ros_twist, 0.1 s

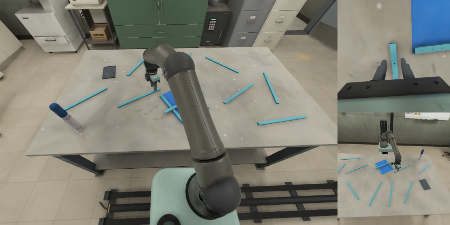R 656 237 44, 0 0 -100, -87 -50 0, 34. Base. Camera 5 149 670, 57 -1 -82, -2 -100 0

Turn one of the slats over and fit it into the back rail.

twist: {linear: {x: 0.000, y: -0.010, z: -0.035}, angular: {x: 0.00, y: 0.00, z: 0.00}}
gripper: {position: 0.034}
cmd_vel: {linear: {x: 0.000, y: 0.000}, angular: {z: 0.00}}
